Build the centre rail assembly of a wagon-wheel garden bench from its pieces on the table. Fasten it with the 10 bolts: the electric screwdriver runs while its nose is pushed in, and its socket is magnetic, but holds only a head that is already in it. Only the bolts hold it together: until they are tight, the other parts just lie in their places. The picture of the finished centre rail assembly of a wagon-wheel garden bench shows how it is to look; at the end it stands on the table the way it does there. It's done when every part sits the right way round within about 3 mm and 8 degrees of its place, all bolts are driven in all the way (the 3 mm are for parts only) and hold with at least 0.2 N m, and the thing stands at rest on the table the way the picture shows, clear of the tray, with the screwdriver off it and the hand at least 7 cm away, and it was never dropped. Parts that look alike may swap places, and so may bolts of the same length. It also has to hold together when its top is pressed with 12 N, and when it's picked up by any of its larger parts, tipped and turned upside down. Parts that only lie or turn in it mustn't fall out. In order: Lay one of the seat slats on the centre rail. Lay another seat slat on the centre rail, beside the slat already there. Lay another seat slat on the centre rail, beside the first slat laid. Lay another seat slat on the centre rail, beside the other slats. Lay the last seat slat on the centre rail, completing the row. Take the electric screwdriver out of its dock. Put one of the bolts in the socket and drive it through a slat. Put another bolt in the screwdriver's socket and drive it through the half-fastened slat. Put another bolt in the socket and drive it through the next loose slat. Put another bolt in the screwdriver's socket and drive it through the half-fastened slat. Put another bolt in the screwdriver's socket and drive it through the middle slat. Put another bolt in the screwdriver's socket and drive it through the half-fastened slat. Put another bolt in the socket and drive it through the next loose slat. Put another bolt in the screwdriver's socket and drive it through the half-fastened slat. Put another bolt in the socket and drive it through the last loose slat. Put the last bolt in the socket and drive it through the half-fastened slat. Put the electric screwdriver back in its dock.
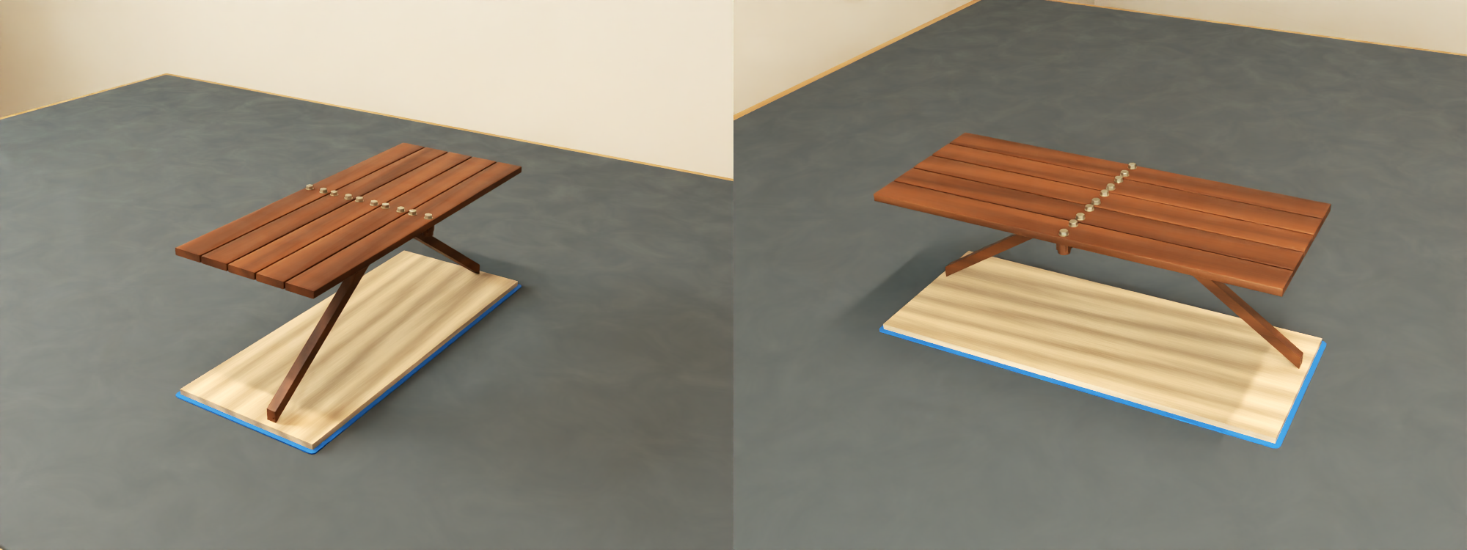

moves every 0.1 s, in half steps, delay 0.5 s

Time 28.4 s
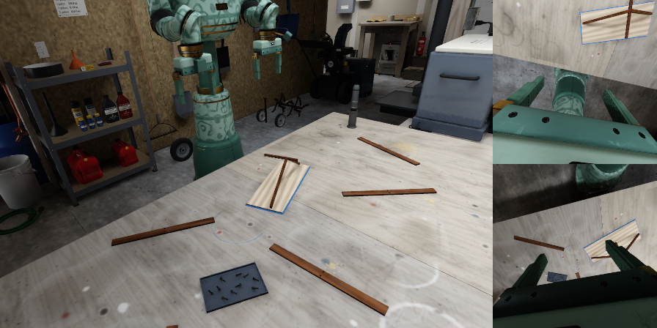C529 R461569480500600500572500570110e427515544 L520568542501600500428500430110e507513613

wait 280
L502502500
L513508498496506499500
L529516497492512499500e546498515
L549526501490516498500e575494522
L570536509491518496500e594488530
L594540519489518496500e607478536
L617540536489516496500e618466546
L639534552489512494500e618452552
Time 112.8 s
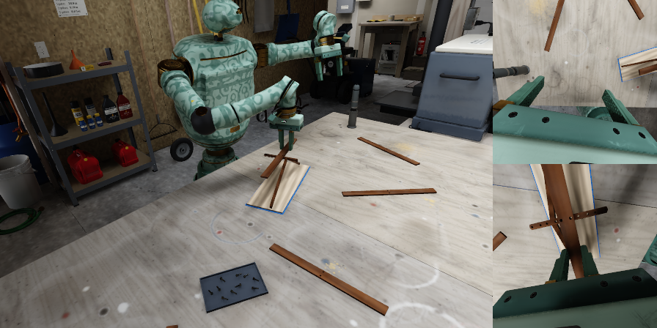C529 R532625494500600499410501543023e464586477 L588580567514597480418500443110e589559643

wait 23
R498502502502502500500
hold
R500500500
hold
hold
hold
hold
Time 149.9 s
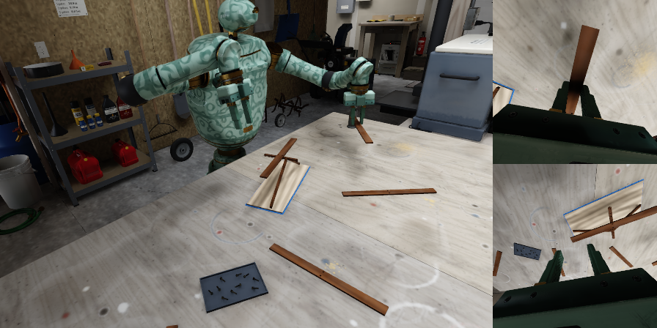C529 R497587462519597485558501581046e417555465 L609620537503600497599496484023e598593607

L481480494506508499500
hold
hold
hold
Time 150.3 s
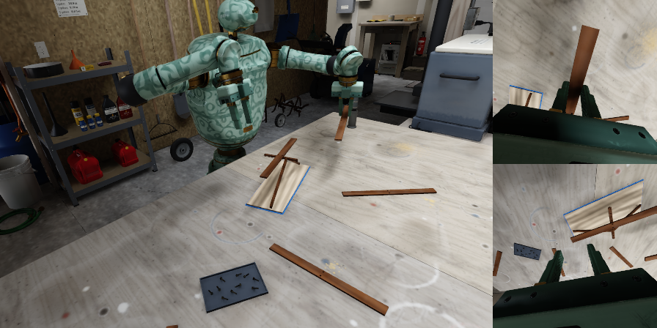C529 R497587462519597485558501581046e417555465 L595608531505599509592499460023e601573597

hold
hold
hold
hold
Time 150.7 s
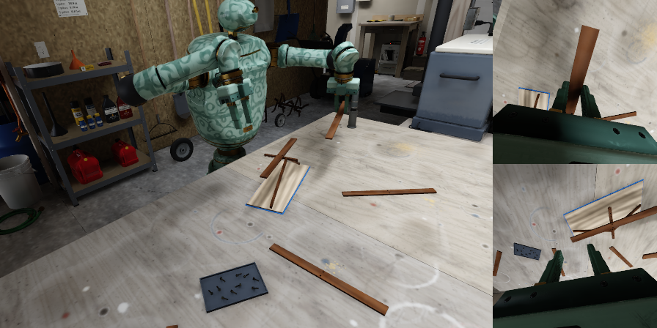C529 R497587462520597485558501581046e417555465 L591605530506599513590500456023e601566593

hold
B499498500
B498493500
B496486500
B493479500
B491472500
B490465500
B488460501
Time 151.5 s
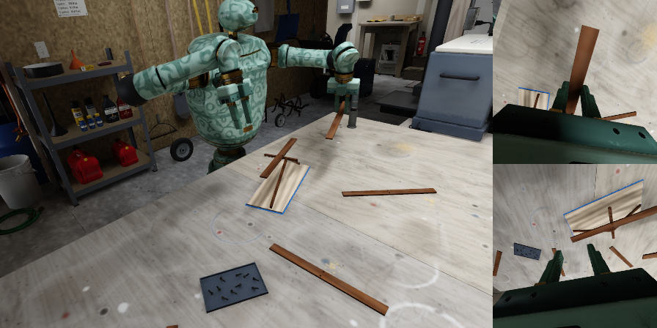C529 R497587462519597485558501581046e416555465 L591605530506599513590500456023e600566593

B486456501
B485453500
B485450500
B484449500
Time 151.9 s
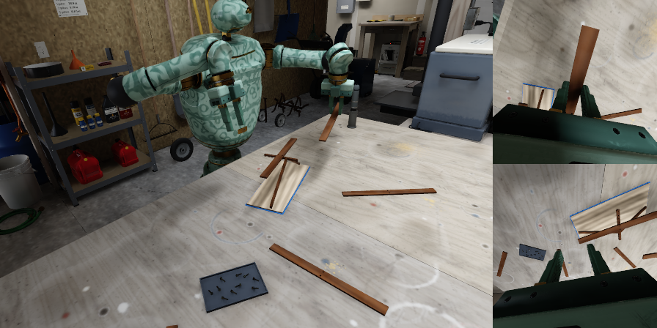C529 R489587458519597484558501581046e409555461 L583605526506599513590501456023e592566589

B484449500
B485451500
B486454501
B487458500
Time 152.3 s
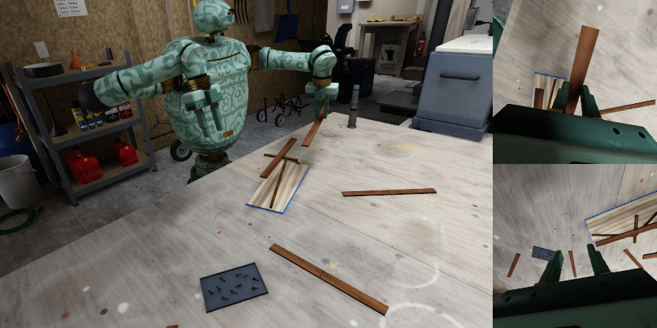C529 R472587449519597485558501581046e392555452 L566605517506599513590500456023e575566580

B488462500
B490468500
B492474500
B494482500
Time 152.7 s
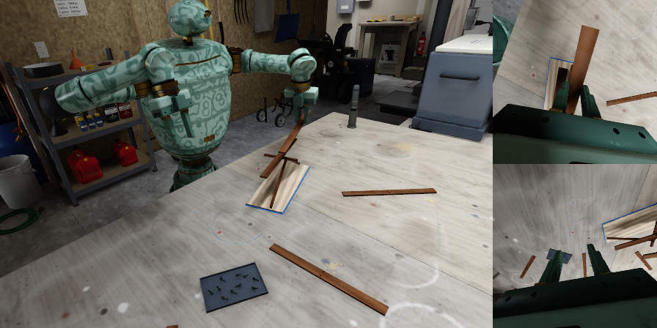C529 R452587439520597485558501581046e372555442 L546605507506599513590500456023e555566570

B497489500
L502500502500500502500
hold
hold
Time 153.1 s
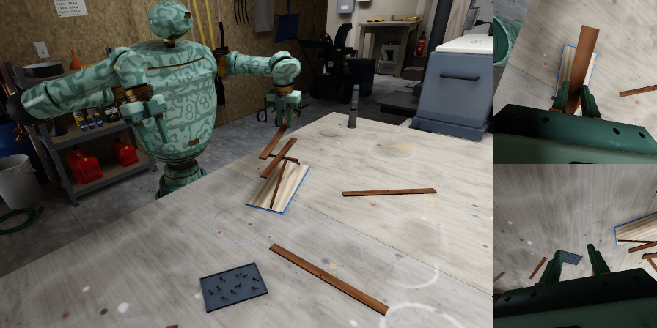C529 R436587431520597485558501581046e357555434 L531605499506599513590500456023e540566562

hold
hold
L500498502
hold
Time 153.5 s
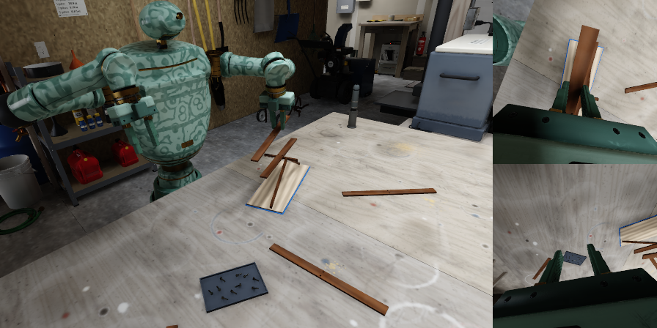C529 R432587429520597485558501581046e352555431 L526605497506599513590501456023e535566560

hold
hold
hold
hold
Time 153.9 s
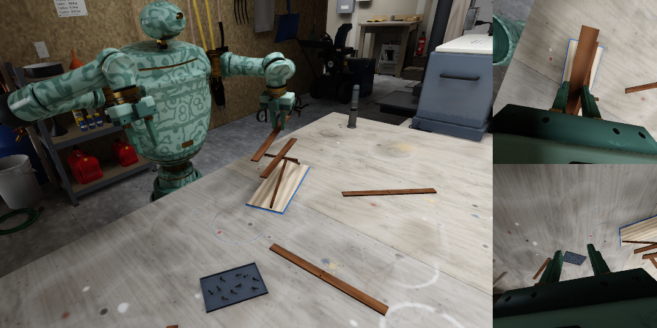C529 R432587429520597485558501581046e352555431 L526605497505599513590501456023e535566560

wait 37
L500506502
L498518502
L497532504
L497542506
L497542508
L497536508
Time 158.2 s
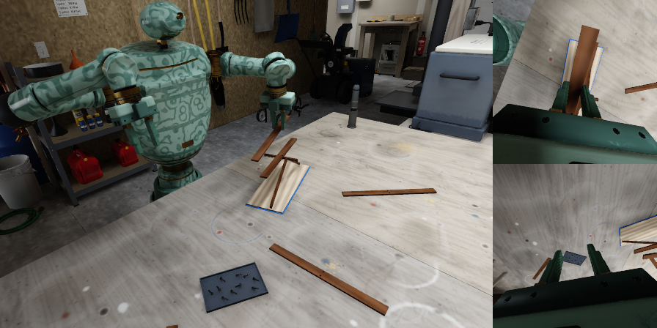C529 R432587429520597485558501581046e352555431 L526605497505599513590501456023e535566560

L497524506
L498512502
hold
hold
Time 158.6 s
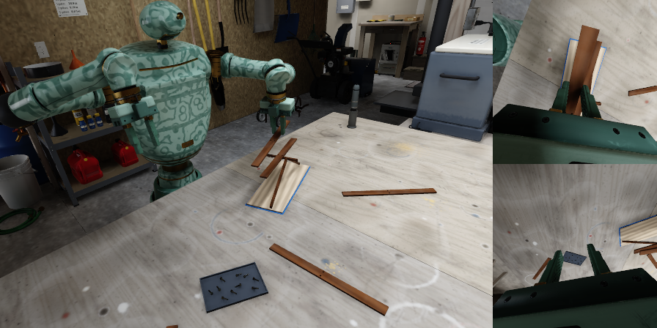C529 R432587429520597485558501581046e352555431 L526611497505599513590501456023e535571561

hold
hold
hold
hold
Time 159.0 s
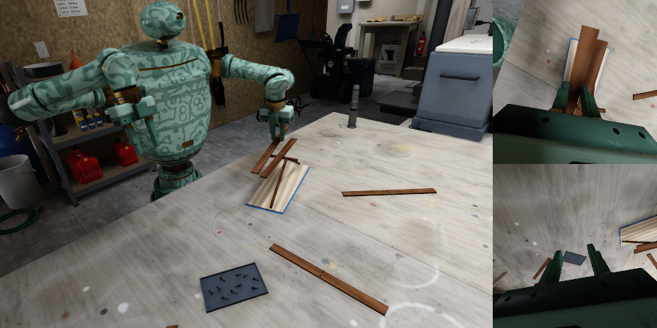C529 R432587429520597485558501581046e352555431 L525617498505599513590501456023e535575562

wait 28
L502506498
L505514495
L505518495
L503518496
L503516496498498498500
L500514498
L500508500
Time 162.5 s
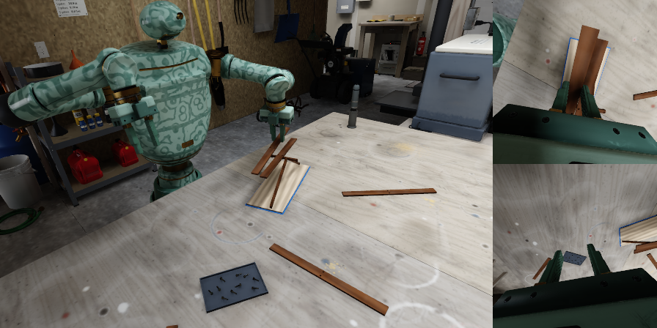C529 R432587429520597485558501581046e352555431 L526618498505599513590501456023e535576562

hold
hold
hold
hold
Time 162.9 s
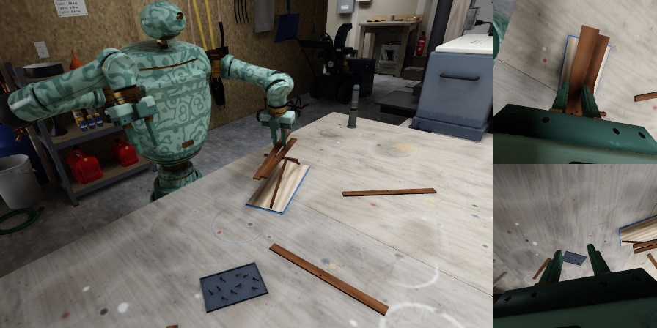C529 R432587429520597485558501581046e352555431 L526622497506599512590500457023e534579561

hold
hold
hold
hold
L498500500
L498502502
L498504502
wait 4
L500498502
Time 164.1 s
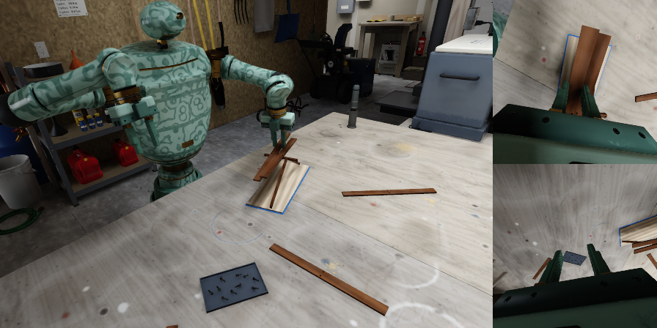C529 R432587429520597485558501581046e352555431 L526623497506599512590500457023e533580561

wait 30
L500500500500502500500
hold
L500500500
hold
hold
hold
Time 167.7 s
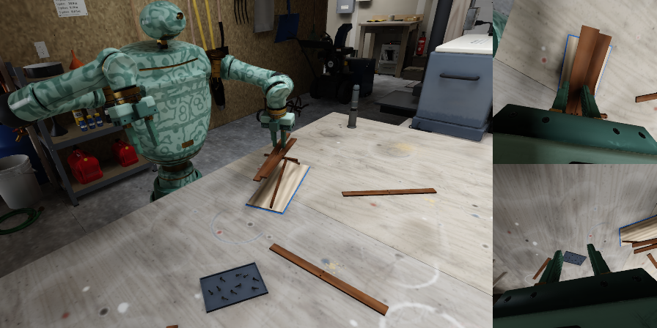C529 R432587429520597485558501581046e352555431 L526623497506599512590500457023e533580561

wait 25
L500498500500500500514
L500498500500500500510
hold
hold
L500500502
hold
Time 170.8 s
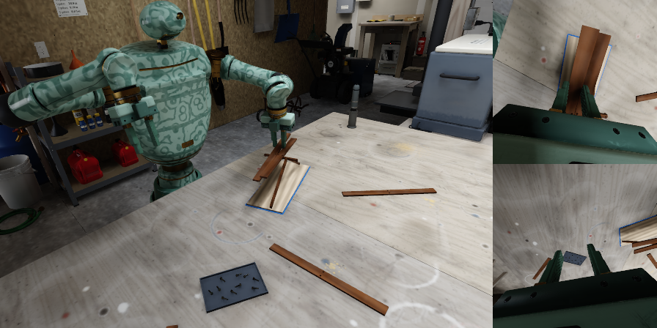C529 R432587429520597485558501581046e352555431 L526623497506599512590500456023e533580561

hold
hold
hold
hold
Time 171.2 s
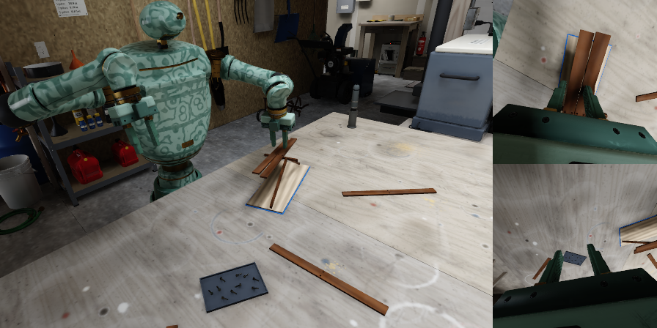C529 R432587429520597485558501581046e352555431 L526623497506599512590500456033e533580561

hold
hold
hold
hold
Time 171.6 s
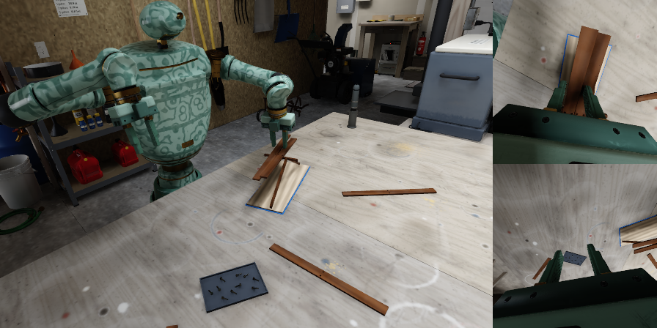C529 R432587429520597485558501581046e352555431 L526623497506599512590500456033e533580561

hold
hold
hold
hold
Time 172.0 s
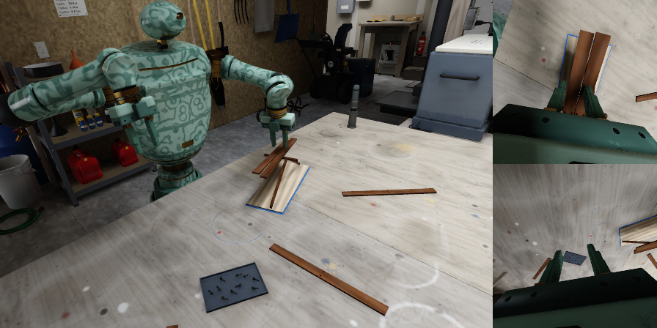C529 R432587429520597485558501581046e352555431 L526623497506599512590500456033e533580561

hold
hold
hold
hold
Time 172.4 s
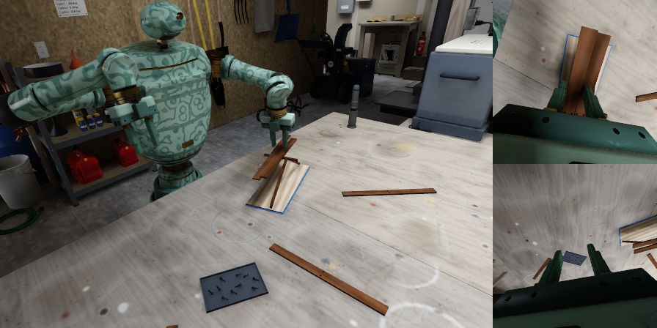C529 R432587429520597485558501581046e352555431 L526623497506599512590500456033e533580561

hold
hold
hold
hold
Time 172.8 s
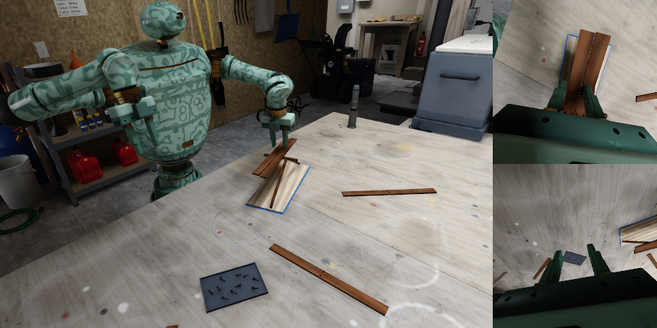C529 R432587429520597485558501581046e352555431 L526623497506599512590500456033e533580561

hold
hold
hold
hold
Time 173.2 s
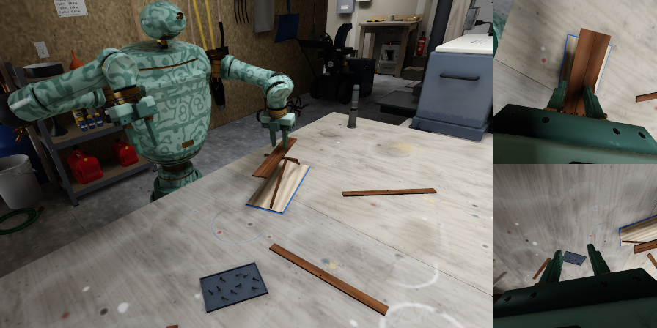C529 R432587429520597485558501581046e352555431 L526623497506599512590500456033e533580561

hold
hold
hold
hold
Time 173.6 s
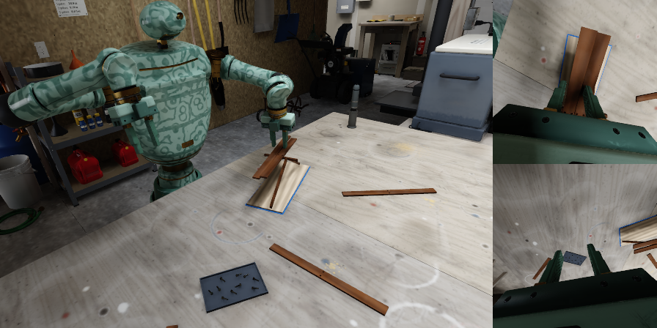C529 R432587429520597485558501581046e352555431 L526623497506599512590500456033e533580561

hold
hold
hold
hold
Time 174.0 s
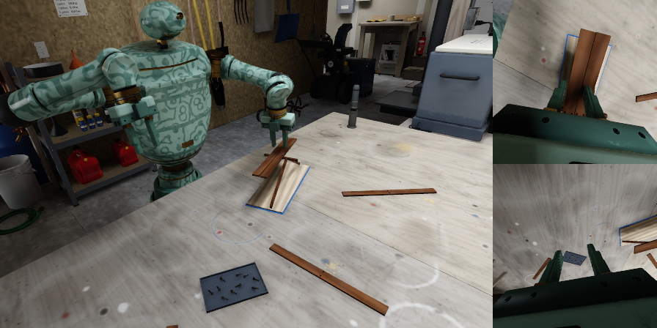C529 R432587429520597485558501581046e352555431 L526623497506599512590500456033e533580561

hold
hold
hold
hold
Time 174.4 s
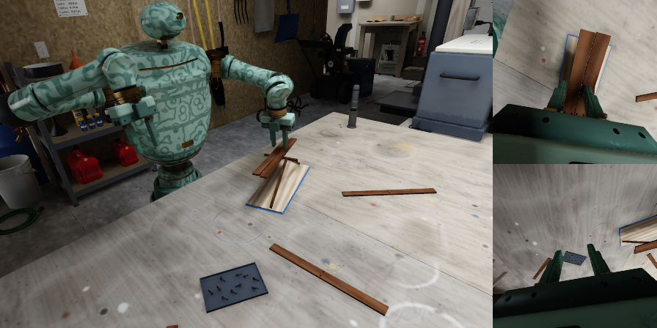C529 R432587429520597485558501581046e352555431 L526623497506599512590500456033e533580561

hold
hold
hold
hold
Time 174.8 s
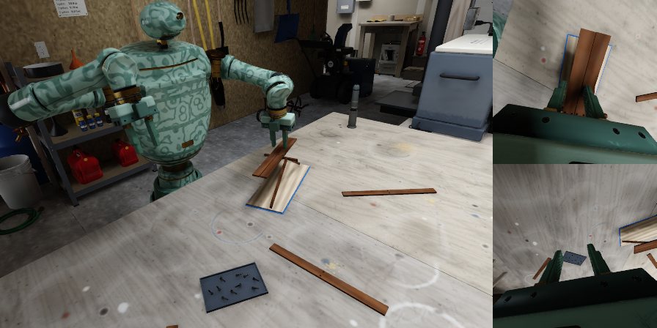C529 R432587429520597485558501581046e352555431 L526623497506599512590500456033e533580561

hold
hold
hold
hold
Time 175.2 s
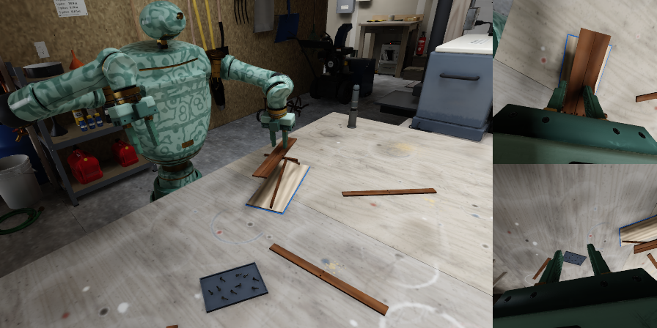C529 R432587429520597485558501581046e352555431 L526623497506599512590500456033e533580561

hold
hold
hold
hold
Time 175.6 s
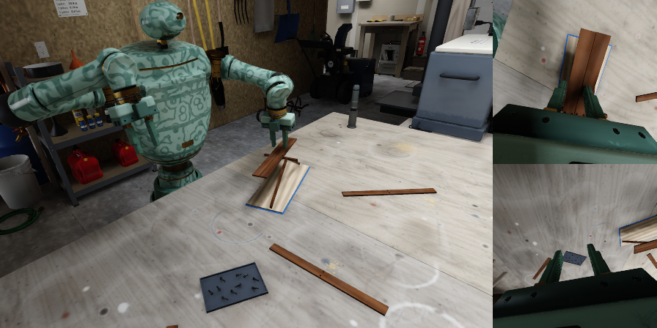C529 R432587429520597485558501581046e352555431 L526623497506599512590500456033e533580561

hold
hold
hold
hold
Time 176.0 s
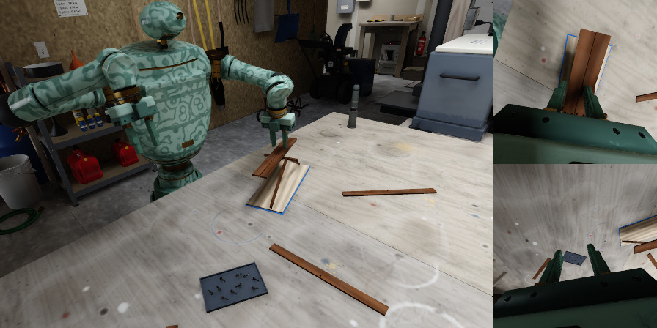C529 R432587429520597485558501581046e352555431 L526623497506599512590500456033e533580561

hold
hold
hold
hold
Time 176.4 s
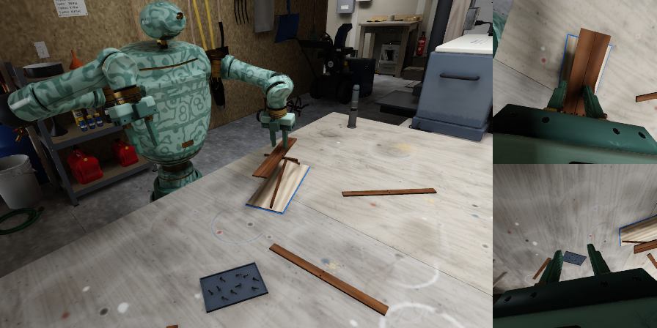C529 R432587429520597485558501581046e352555431 L526623497506599512590500456033e533580561

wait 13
L500492500500500500505
L498478500
L501464504500498500500
L506454509500490500500
L521460518498476498500
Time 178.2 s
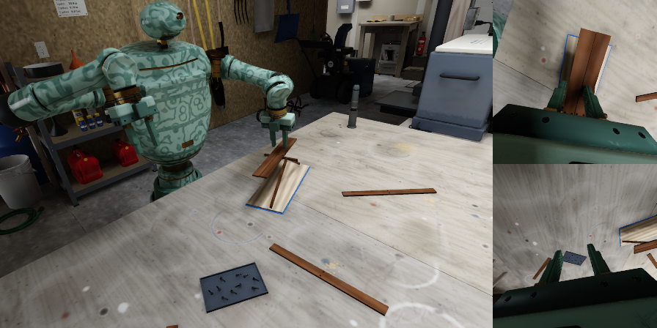C529 R432587429520597485558501581046e352555431 L526623497506599512590500456033e533580561

L540476528497462495500
L554492538495448495505
L561502542493440493500
L565506546493436493497
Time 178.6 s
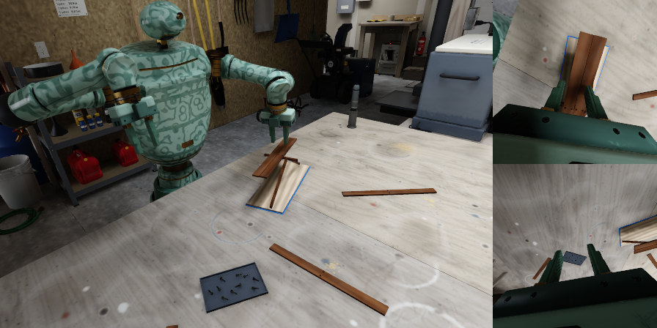C529 R432587429520597485558501581046e352555431 L527618497506599512590500457038e534577561

L566510551493434493500
L566510553494434491500
L568512551494436489500
L568512549492436488500
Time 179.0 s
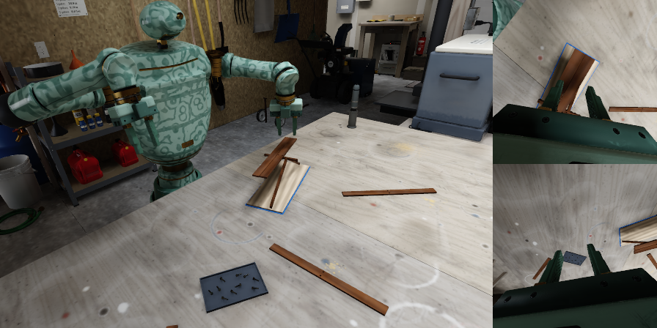C529 R432587429520597485558501581046e352555431 L536614503505599511599496487043e537571568

L568514551492436488500
L568514551492436488503
L564514552492436488500
L564514552492436486503
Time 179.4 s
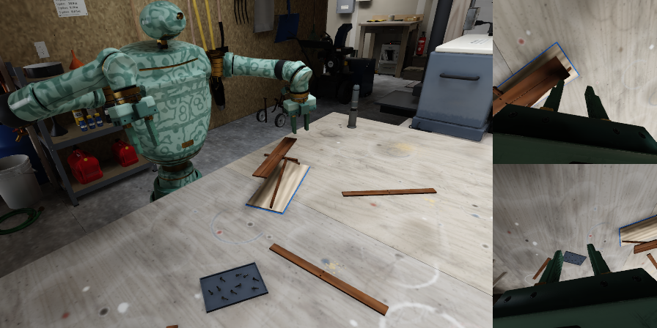C529 R432587429520597485558501581046e352555431 L550616514507599509593490535040e540571579

L566510553492438486500
L570510551493438484500
L572512552491438484500
L570516551491438482500
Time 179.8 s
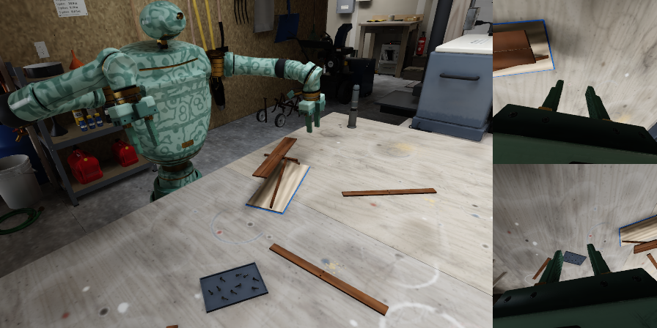C529 R432587429520597485558501581046e352555431 L565620524511599507565487575043e541571589

L568514549491438482500
L566512549491440482500
L564510550491442480500
L555508545493452482500
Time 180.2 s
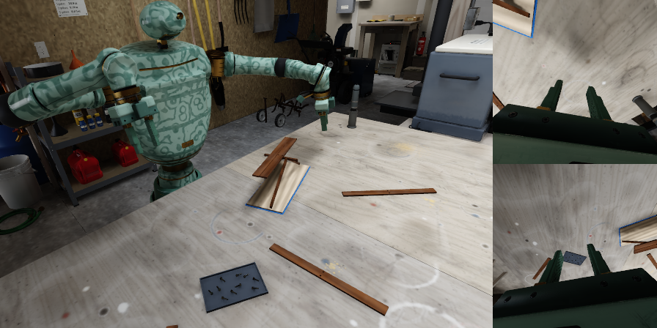C529 R432587429520597485558501581046e352555431 L579622535517598508522488597046e540571596

L541506532496466489500
L523502517497480493500
L509500504
hold
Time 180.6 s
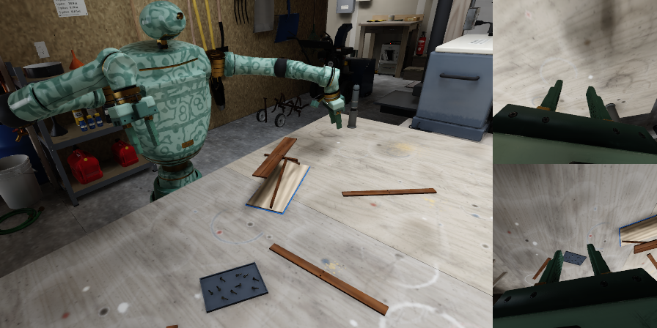C529 R432587429520597485558501581046e352555431 L594626546525596512476495597046e540572599

hold
hold
hold
hold
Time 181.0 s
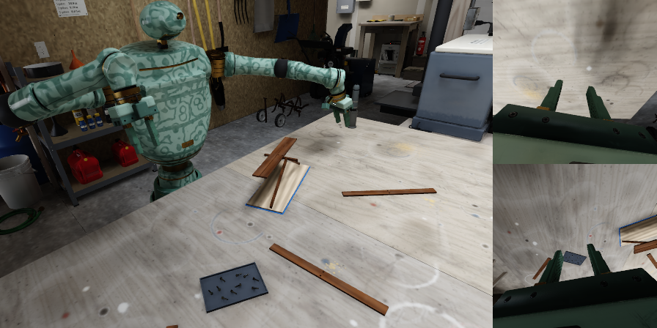C529 R432587429520597485558501581046e352555431 L602627552529595515454500589046e540573599

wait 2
B500500499
B502503491
B505508477
B509513462
B512518450
B515521439
B517524431
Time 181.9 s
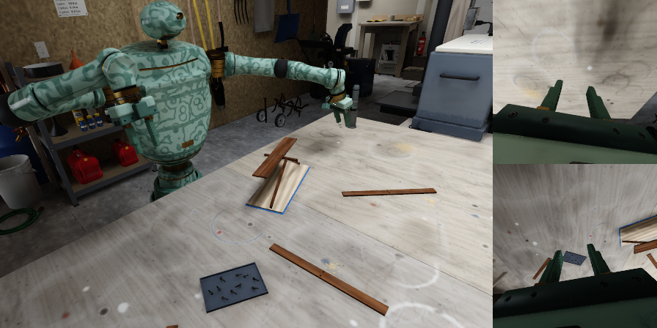C529 R432587429520597485558501581046e352555431 L602627551529594515455500589046e540573599

B518525427
B517525427
B517524430
B515521437
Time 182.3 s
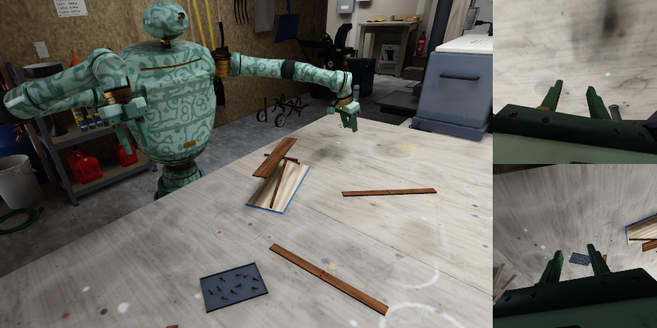C529 R424587428518597483566501575046e345555438 L606627532531594512464500593046e549573586

B513518447
B510514460
B506509475
B502504490
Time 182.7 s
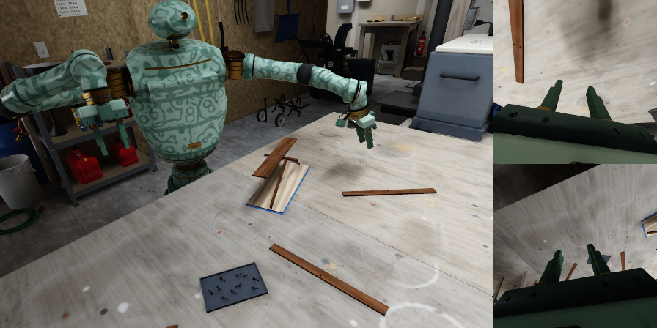C529 R408587428514597479580501560046e332555455 L607627492532595505484500599046e563573557

hold
hold
hold
hold
